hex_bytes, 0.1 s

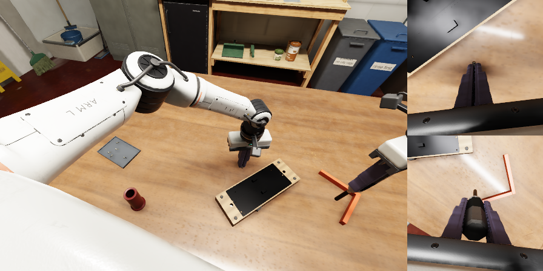R 390 413 194, 0 100 0, 96 0 29, 30. L 145 594 359, 0 100 0, -100 0 -9, 2. Base. Head 23 50. Camera 606, 0 77 64, 100 0 0

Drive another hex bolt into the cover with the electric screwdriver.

8567887F5800800800D7E80A81177D7F98187CAFFF800800800800800
